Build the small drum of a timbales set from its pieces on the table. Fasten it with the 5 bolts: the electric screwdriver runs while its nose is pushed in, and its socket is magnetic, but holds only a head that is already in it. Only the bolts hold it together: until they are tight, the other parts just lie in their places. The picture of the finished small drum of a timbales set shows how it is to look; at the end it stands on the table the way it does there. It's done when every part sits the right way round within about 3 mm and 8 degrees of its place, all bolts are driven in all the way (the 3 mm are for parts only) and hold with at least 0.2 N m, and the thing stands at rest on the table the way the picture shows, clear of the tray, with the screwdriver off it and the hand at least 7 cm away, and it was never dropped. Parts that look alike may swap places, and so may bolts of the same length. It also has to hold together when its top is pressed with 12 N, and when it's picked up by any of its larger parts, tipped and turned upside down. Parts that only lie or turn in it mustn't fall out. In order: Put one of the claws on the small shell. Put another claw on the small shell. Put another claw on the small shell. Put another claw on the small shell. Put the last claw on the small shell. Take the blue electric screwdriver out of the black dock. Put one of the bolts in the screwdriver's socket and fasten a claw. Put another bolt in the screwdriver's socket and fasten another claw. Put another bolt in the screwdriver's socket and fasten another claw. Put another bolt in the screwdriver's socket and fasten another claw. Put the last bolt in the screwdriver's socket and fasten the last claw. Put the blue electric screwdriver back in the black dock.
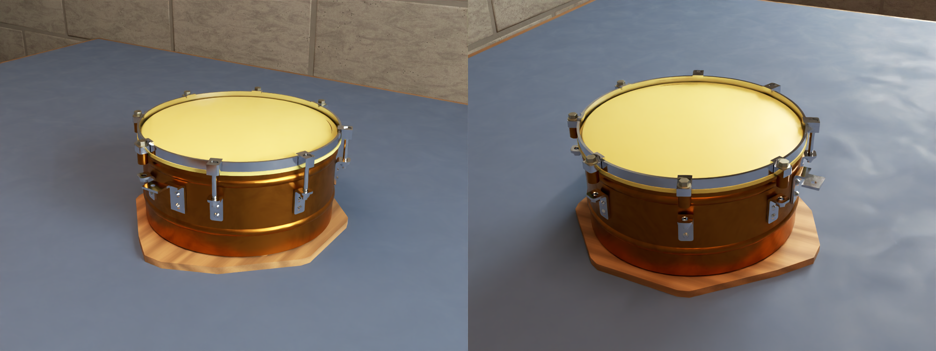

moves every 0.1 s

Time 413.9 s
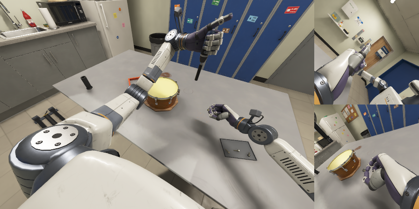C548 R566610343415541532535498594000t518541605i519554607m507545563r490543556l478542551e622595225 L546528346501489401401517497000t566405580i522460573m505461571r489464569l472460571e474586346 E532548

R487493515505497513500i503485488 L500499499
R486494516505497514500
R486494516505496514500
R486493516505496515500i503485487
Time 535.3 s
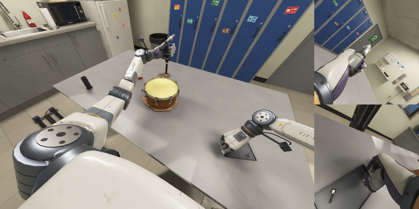C548 R589640303500600500408500461005t518533606i518561608m507543574r490540566l479539560e627558245 L529559418584490446448516416000t566405580i522462570m505464569r489466567l473462570e455590347 E532548

hold
Li500500496
hold
Lm500498494
hold
hold
hold
hold
hold
hold
hold
hold
hold
hold
hold
Lr500498495
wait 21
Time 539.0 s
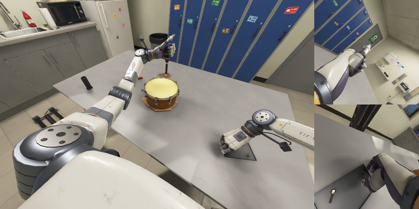C548 R589640303500600500408500461005t518533606i518561608m507543574r490540566l479539560e627558245 L529559418584490446448516416000t566405580i521462570m505464568r489467567l473462570e455590347 E532548

hold
hold
hold
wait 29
L500501499
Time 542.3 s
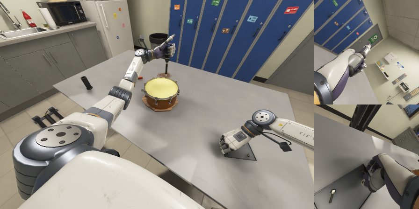C548 R589640303500600500408500461005t518533606i518561608m507543574r490540566l479539560e627558245 L529559418584490446448516416000t566405580i521462570m505464568r489467567l473462570e455590347 E532548

L500502500
L500503500
L500502500
L500502499
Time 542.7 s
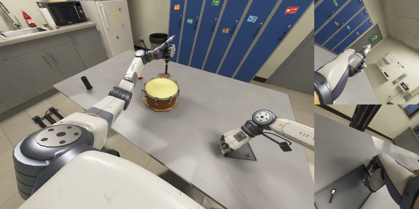C548 R589640303500600500408500461005t518533606i518561608m507543574r490540566l479539560e627558245 L529561418584490446448516416000t566405580i521462570m505464568r489467567l473462570e455590346 E532548

L499502500
L499502500
L500501500
L500501499
